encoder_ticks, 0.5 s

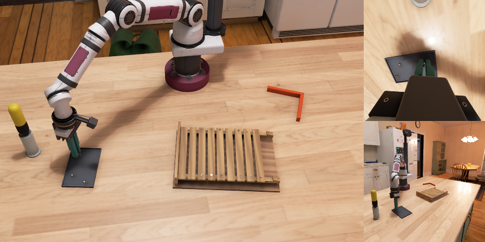R joints 50 61 64 -17 64 47, 337 -399 28, 0 0 -100, -92 40 0, 6. Camera 1131 -171 995, -67 9 -74, 13 99 0
2615,2742,2781,1852,2775,2579,6

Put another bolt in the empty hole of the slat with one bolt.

2619,2721,2826,1861,2744,2802,6
